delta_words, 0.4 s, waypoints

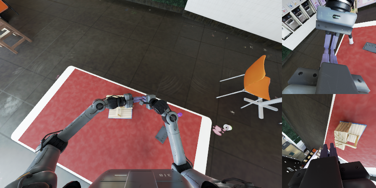R 25 689 235, -42 74 52, 0 57 -82, 10. L -5 673 223, 89 37 26, 0 58 -82, 6. Base. Head 0 69. Camera 1050, 0 93 36, 100 0 0

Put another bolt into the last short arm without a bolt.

R right 82 down 98 near 78 tipnear 1 cw 16 tipright 1 open 1 L left 60 down 26 away 53 tipnear 13 ccw 12 tipleft 10 close 6 B500500500 E501500
